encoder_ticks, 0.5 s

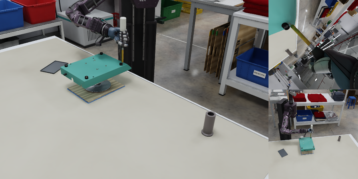R joints 9 60 -18 108 -63 20 26, 536 -233 261, 100 9 -5, -9 98 -16, 0, tips 29 54 86, 17 32 56, 5 30 57, -8 27 53, -18 26 51. Torso joints 710. Base. Camera 1664 -489 705, -83 22 -51, 25 97 1
2148,2728,1845,3280,1328,2279,2343,0,29,54,86,17,32,56,5,30,57,-8,27,53,-18,26,51,710,0,0,2048

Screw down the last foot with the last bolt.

2147,2733,1842,3286,1326,2272,2350,0,29,56,85,17,39,48,4,40,51,-9,38,46,-18,35,39,710,0,0,2048
